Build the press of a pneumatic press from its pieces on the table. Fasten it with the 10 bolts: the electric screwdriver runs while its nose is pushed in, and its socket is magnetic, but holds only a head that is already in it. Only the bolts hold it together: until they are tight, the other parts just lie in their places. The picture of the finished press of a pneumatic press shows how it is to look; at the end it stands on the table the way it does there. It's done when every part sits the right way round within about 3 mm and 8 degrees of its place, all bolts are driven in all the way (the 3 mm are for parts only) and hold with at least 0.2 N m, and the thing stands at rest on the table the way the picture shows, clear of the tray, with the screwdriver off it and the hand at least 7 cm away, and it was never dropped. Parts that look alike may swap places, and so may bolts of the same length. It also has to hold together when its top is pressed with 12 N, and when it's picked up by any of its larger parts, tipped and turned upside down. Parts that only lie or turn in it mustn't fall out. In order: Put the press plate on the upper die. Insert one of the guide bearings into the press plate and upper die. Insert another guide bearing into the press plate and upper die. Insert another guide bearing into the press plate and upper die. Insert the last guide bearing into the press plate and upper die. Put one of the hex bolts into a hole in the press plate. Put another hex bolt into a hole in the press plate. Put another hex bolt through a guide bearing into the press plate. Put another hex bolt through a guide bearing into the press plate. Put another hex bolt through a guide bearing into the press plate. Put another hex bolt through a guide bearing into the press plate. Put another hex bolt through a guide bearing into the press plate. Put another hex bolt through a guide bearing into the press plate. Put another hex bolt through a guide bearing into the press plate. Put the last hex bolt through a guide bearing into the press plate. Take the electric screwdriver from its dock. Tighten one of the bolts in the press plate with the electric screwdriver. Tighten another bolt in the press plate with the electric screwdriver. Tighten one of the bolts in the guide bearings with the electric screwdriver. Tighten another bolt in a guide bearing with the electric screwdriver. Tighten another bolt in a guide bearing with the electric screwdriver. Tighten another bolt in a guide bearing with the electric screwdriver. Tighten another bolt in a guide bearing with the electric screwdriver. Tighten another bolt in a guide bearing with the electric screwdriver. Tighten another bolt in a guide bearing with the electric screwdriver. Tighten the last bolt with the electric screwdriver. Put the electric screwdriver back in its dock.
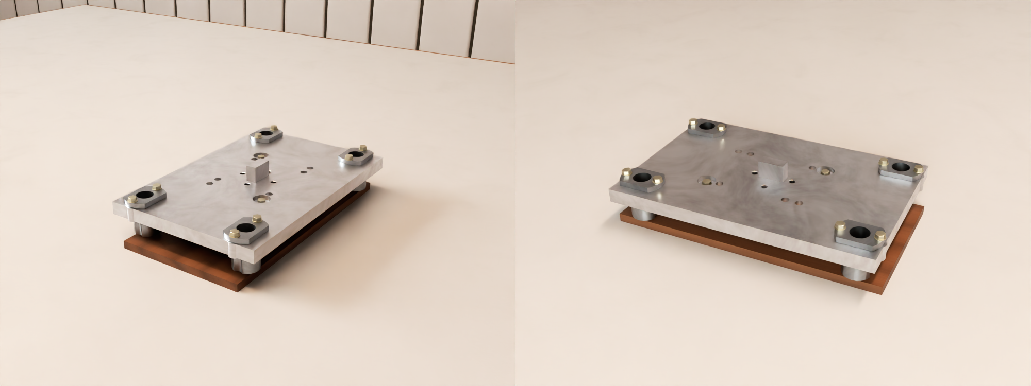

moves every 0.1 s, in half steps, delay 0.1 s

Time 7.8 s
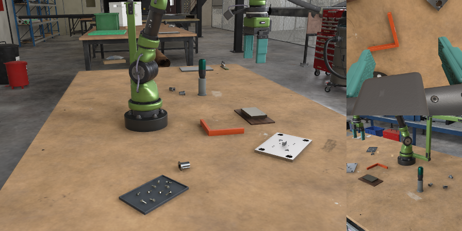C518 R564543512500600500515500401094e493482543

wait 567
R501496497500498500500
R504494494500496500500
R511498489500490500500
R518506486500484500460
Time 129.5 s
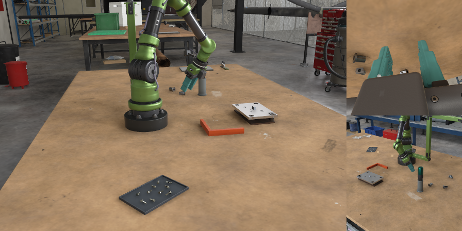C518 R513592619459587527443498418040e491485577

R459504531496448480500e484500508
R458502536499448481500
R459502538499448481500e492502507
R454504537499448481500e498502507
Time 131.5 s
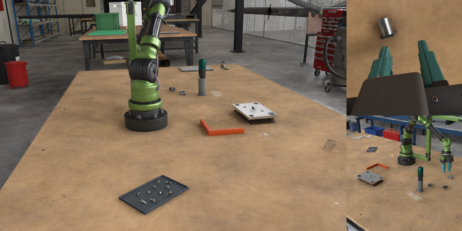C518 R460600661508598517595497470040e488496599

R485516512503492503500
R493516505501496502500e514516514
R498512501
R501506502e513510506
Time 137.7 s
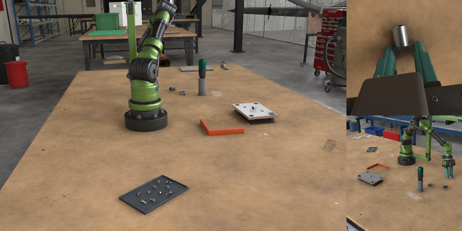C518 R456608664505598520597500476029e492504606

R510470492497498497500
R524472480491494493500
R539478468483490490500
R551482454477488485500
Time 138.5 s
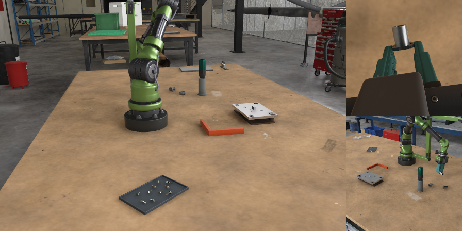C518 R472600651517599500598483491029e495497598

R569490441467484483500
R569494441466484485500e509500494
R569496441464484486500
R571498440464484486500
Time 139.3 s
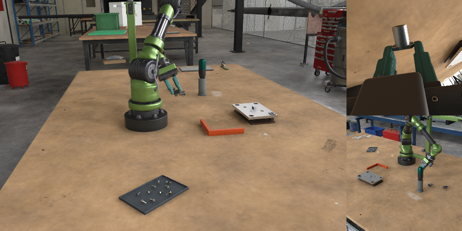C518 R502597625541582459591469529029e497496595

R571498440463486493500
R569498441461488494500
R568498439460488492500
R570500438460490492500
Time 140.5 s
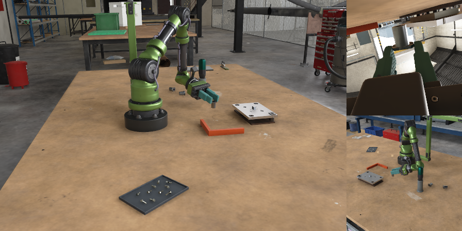C518 R543597590559528424579497561029e506509604

R510512492493498498500
R503510497
R502508499500500500500
R500504500
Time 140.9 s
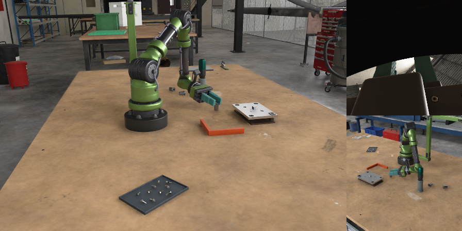C518 R546599587560523423579500562029e507512606

hold
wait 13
R502502499
R503504501
R501506502
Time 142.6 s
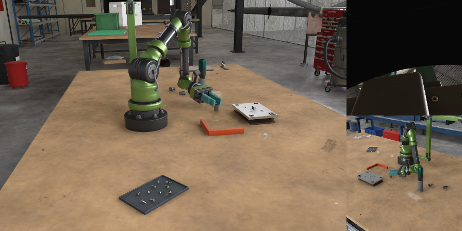C518 R546600587560523423579500561029e508513606

R501506502
R500504500
R500502500
R500502500
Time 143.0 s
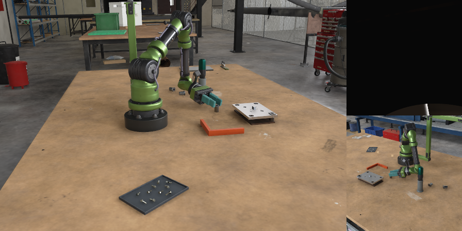C518 R546601588560523423579500561029e508514606

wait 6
R500502500501500502514
R500502500501500502511
hold
hold
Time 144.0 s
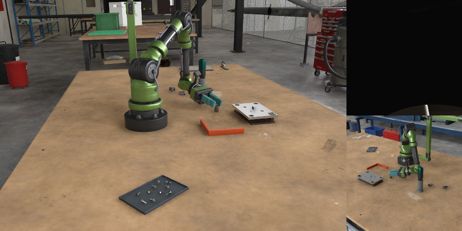C518 R546601588559524423579501561037e508514606

hold
hold
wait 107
R500494500
R500488500
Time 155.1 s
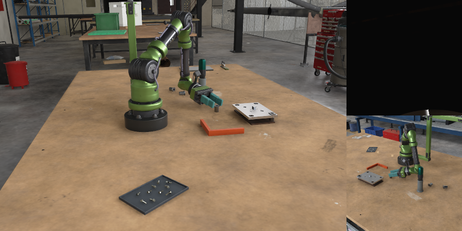C518 R546601588559524423579501561040e508514606

R499480498506502500500
R499480498512504497491
R501486502524506495500
R499494503536508494500
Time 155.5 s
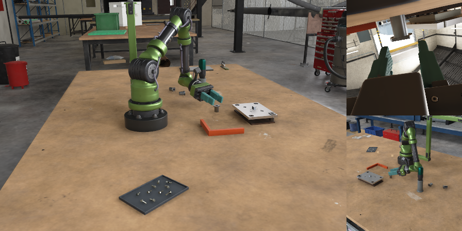C518 R546598587558527423580497560040e507509603

R498496501545514493500
R499496503548518492500
R499498503550520491500e505458436
R498500501549522494500
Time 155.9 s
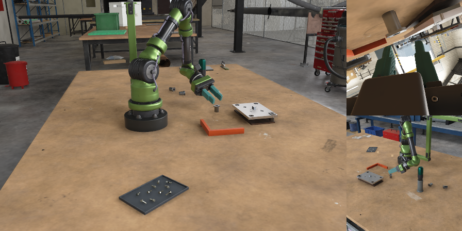C518 R546596588553547430584476548031e508500592

R501500502548526496500
R501500502548528496500
R499498503546530497500
R496500501545532500500
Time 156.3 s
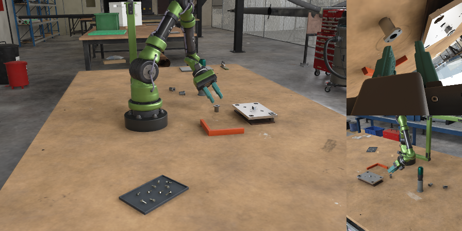C518 R546596588545567441589461523031e507492579

R498502501544534502500
R501502502542534503500
R501502502541536505500
R500502500540538508500
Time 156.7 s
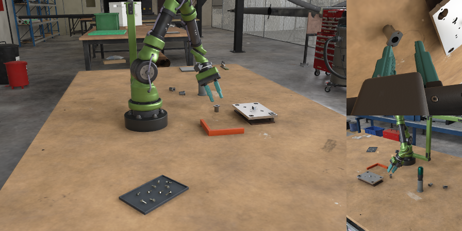C518 R546596589530586459590460482031e504487568

R497504499538538509500
R497506499534538510500
R498506501530534512500
R501504502528532511500
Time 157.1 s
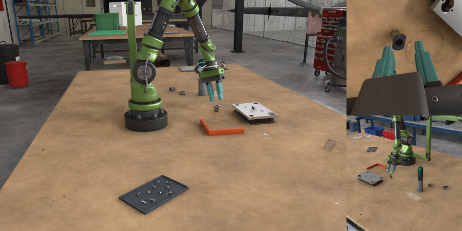C518 R545597588515597479581476447031e502485560

R501506502523528510500
R499506503517524510500
R498508501513518510500
R500508500511514506500
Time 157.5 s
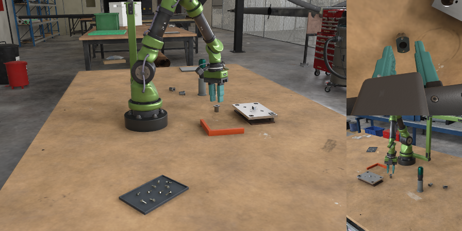C518 R545599589504600494569493428031e503485556

R500510500508510503500
R500512500503506503500
R500512500
R500508500
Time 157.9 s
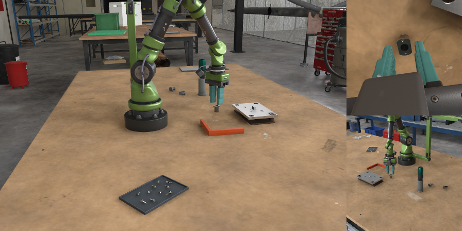C518 R545601589500600500563500422031e505486554

R499504498500500500500
hold
hold
hold
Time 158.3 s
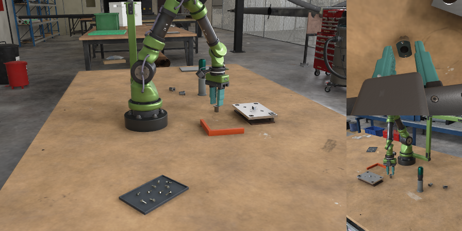C518 R545602589500600500563500422031e506487554

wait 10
R502502499
R502504499
R500504500
R500506500
R500506500
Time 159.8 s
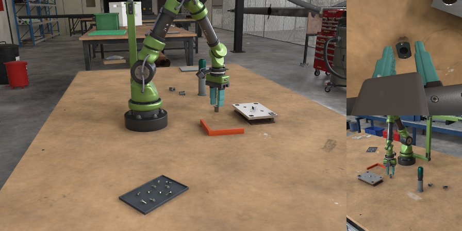C518 R545603589500600500563500422031e507487554

R501506502
R501506502
R500504500
hold
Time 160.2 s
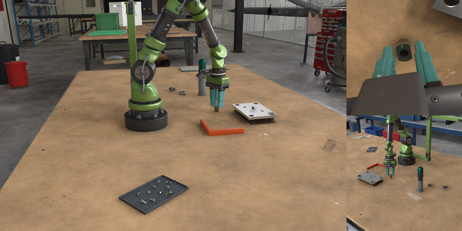C518 R546604589500600500563500422031e508487554

R498500501
R498500501500500500469
hold
hold
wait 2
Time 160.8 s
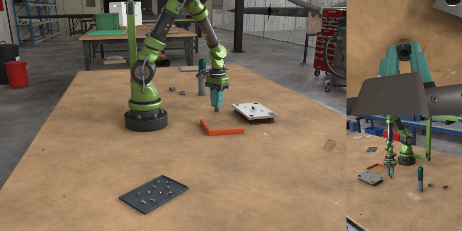C518 R545604589500600500563500422019e508487555

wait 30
R500496500
R500492500
R502484499
R504476499500496500500
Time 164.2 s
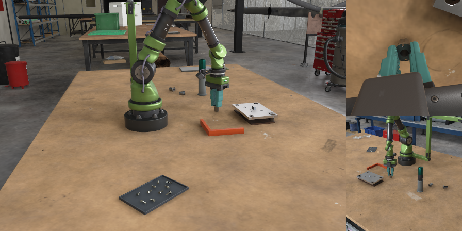C518 R545603589500600500563500422019e507487554

R509472496501488497500
R516470496502476493500
R522472496501466491500
R529476497500458489500
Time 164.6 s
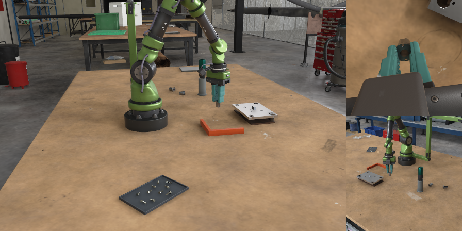C518 R547598588502600500568499426019e503485553

R531480496497452488500
R533484496497450486500
R533488496497450486500
R533492496496450484500e505502485
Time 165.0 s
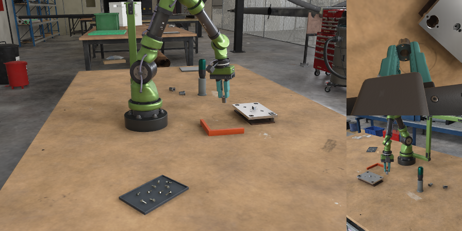C518 R554593588511599502590491457019e501484551

R531496496494452485500
R528498495493456488500
R525498497494462490500
R523500499496468489500
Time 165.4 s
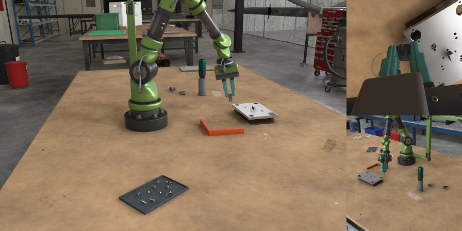C518 R560592587520598503598480492019e502485548

R519502499494474491500
R514504499495478493500
R511506500498484494500
R506510500499490496500
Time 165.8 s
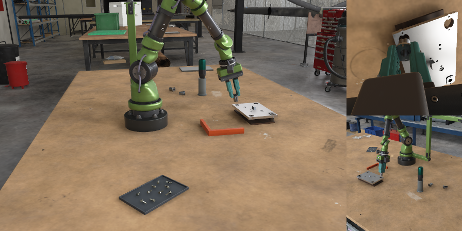C518 R565592586526597505596474514019e504485548

R502512499
R501510497
hold
R500502500
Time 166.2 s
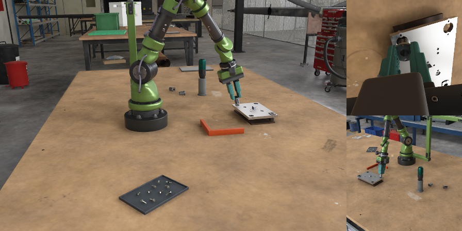C518 R566594586527596505594473518019e505486548

hold
hold
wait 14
R500504500
R500506500
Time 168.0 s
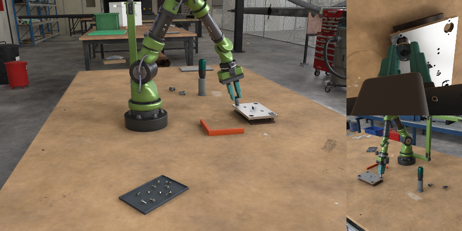C518 R566595586527596505594473518019e506486548

R501506502
R501504502
R500502500
R497502499
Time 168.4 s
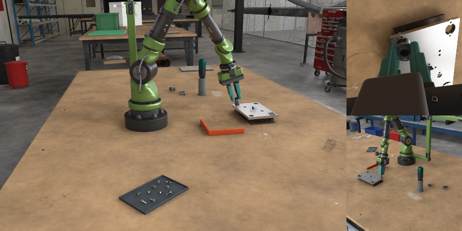C518 R566596586527596505594473518019e507487548

R496502500
R497504499498500505500
R500504500497500514500
R503502501495500521500
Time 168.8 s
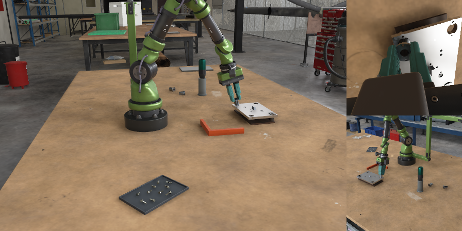C518 R565596586524597504595475518019e507487548

R503502503496500523500
R503502501496500523500
R504502500497500520500
R505504502497500520500
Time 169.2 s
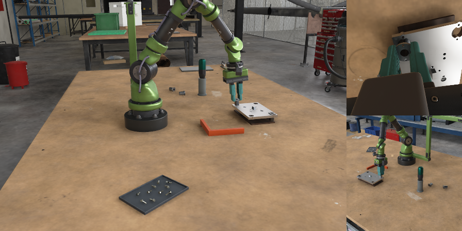C518 R566597586509600501598491519019e514491546

R503504503499500513500
R501504502
hold
hold
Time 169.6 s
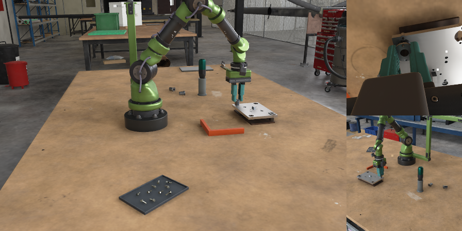C518 R567598587500600500598501519019e519495546

hold
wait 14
R500504500
R500510500
R500512500
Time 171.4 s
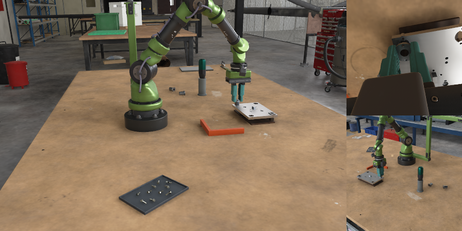C518 R567598587500600500598500519019e519495546

R503510501
R501510502
R501510502500500500500
R500508500
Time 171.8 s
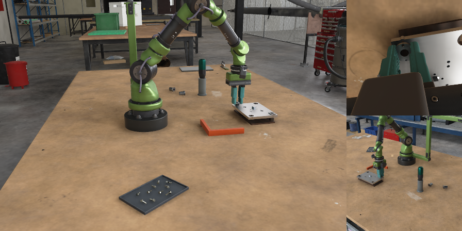C518 R567601587499600500598501519019e520496546

R500508500
R500508500
R500506500
hold
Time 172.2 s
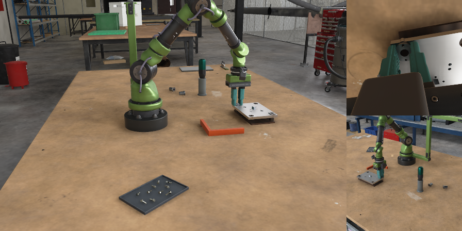C518 R567602587500600500598500519019e521497546

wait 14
R500504500500500500514
R500504500500500500508
hold
hold
hold
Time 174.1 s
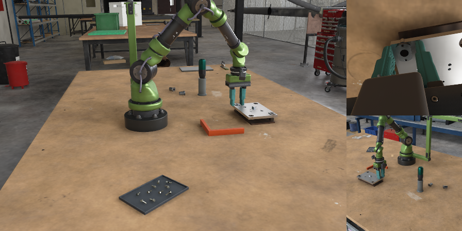C518 R567602587500600500598500519032e521497546

hold
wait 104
R500500500
R500492500
R501480502499500498500
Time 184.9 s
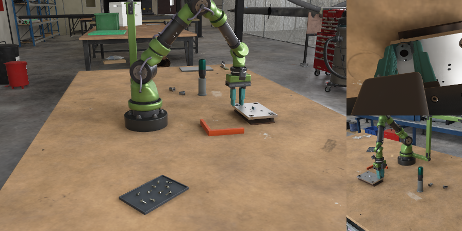C518 R567602587500600500598500519027e521497546

R501468502498498494500
R500456504494494490513
R500440504492492484500
R496424512491490478500
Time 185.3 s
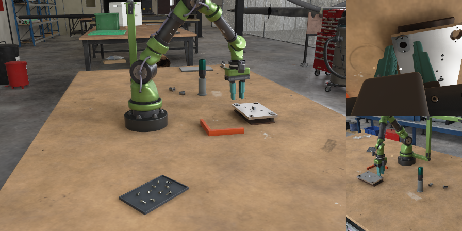C518 R567594588506600497597495522027e516493547

R489414521490488474500
R481412529490486474500
R473414534492484475500
R467418543495484476500
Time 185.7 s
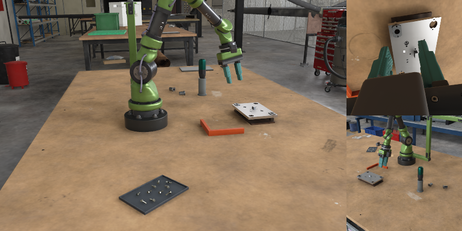C518 R564575592526596492592478532040e500484552

R463424549498484479500
R460430557503482481500
R456436563507480484500
R451444567509480490500
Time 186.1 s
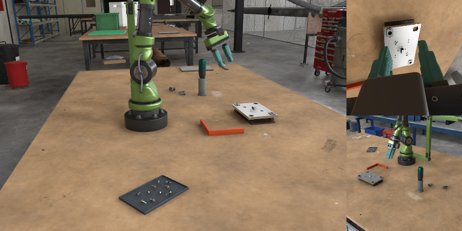C518 R555559604542591497583464543040e480479556

R449454574511478496500
R449464578511478500500
R448472581512476504500
R444482582511476506500
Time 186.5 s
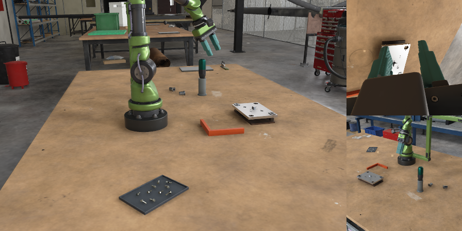C518 R545550618544589509575458552040e468479558

R445492584511478511500
R442500583510478513500
R440508582508478516500
R442516583507478519500
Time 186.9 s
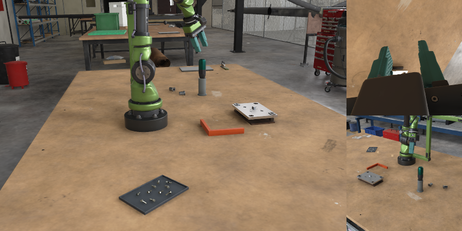C518 R531548638533591524567459562040e472479558

R449522583505480519500e599516517
R451530582503482518500
R452538581501482519500
R454546578498484518500
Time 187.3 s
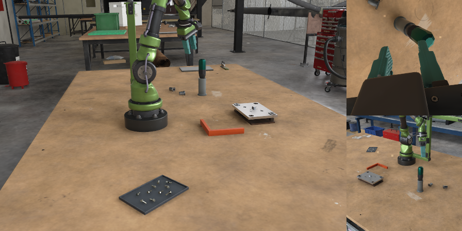C518 R519553656516594530562467571040e492482563

R455554571497486519500
R457564564496488517500
R461570558495490515500
R462578551492492514500
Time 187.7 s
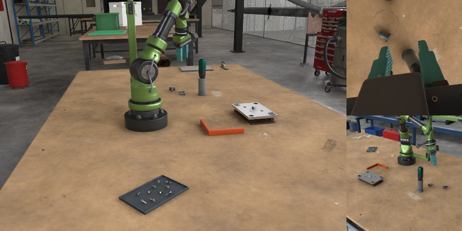C518 R509566671500596527558478578040e507492578

R466586544491494514500
R475590536490496513500
R486588529489498511500
R491578521490498508500
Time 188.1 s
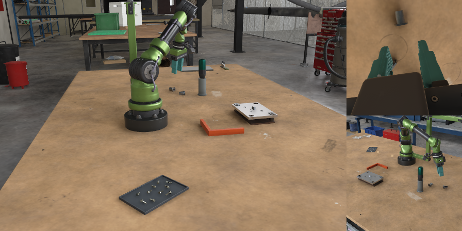C518 R502585680489598519557490582040e513504593

R492566514492498507500
R496554506495500504500
R498542501495502504500
R499532498
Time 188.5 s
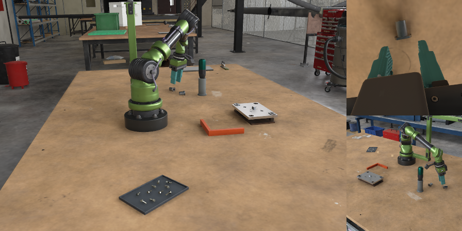C518 R501599683485598513556498582040e515514602

R498526501497500503500
R498518501
R500512500
hold
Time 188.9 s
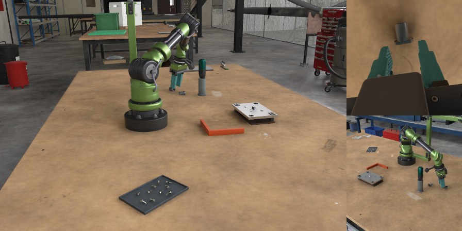C518 R501604683482598511557501582040e515518604

hold
R500500500
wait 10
R500502500
R500506500
R500510500
